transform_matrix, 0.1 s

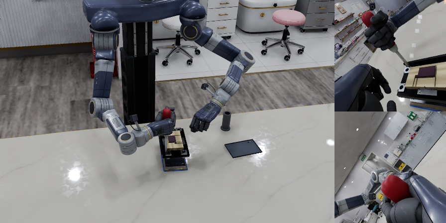R 432 -40 261, -77 62 11, 63 77 9, 0, tips 35 62 103, 19 36 71, 6 36 68, -9 32 63, -22 31 60. L 483 64 154, 11 -27 -96, -36 89 -29, 6, tips 17 -32 106, 18 -62 108, 6 -44 74, -10 -40 66, -21 -39 59. Base. Camera 1620 -558 1149, -76 32 -57, 38 93 2
right matrix: 0.034 0.634 -0.773 0.432 -0.139 0.769 0.624 -0.040 0.990 0.086 0.114 0.261; gripper: 0.000; thumb: 0.035 0.062 0.103; index: 0.019 0.036 0.071; middle: 0.006 0.036 0.068; ring: -0.009 0.032 0.063; little: -0.022 0.031 0.060
left matrix: -0.926 -0.363 0.105 0.483 -0.378 0.887 -0.266 0.064 0.003 -0.286 -0.958 0.154; gripper: 0.006; thumb: 0.017 -0.032 0.106; index: 0.018 -0.062 0.108; middle: 0.006 -0.044 0.074; ring: -0.010 -0.040 0.066; little: -0.021 -0.039 0.059
base: 0.000 0.000 0.000

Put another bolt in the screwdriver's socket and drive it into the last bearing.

right matrix: 0.029 0.633 -0.774 0.430 -0.138 0.769 0.624 -0.041 0.990 0.089 0.109 0.261; thumb: 0.034 0.065 0.102; index: 0.022 0.045 0.055; middle: 0.005 0.045 0.056; ring: -0.011 0.044 0.055; little: -0.022 0.040 0.049
left matrix: -0.926 -0.363 0.105 0.482 -0.378 0.887 -0.265 0.064 0.003 -0.286 -0.958 0.154; thumb: 0.017 -0.031 0.106; ring: -0.010 -0.040 0.065
